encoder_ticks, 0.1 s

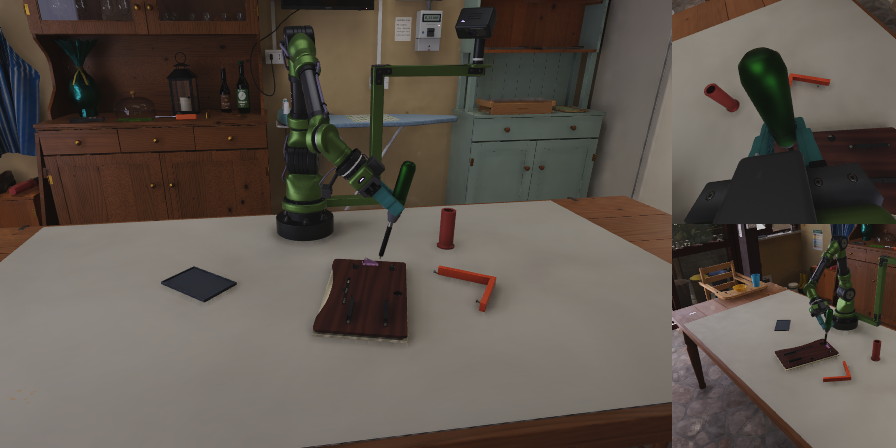R joints 15 7 20 126 43 62 -133, 333 178 181, 11 73 -68, 98 -17 -2, 33. Camera 1257 -93 507, -92 14 -36, 15 99 0
2222,2130,2274,3485,2539,2753,540,33

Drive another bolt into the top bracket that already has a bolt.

2257,2175,2275,3491,2565,2834,382,0
